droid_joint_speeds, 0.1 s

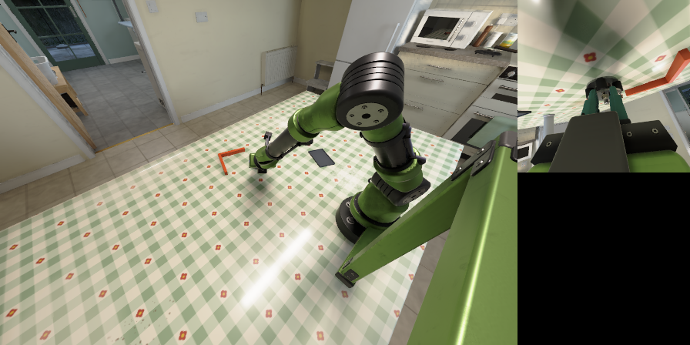R joints -63 37 -41 123 -63 19 -56, 421 79 44, 54 -37 -75, 64 76 8, 23. Camera 38 445 547, 50 -47 -73, -69 -73 0

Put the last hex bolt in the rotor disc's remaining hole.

[0.01, -0.04, 0.01, 0.00, 0.00, 0.04, -0.05, 0.70]
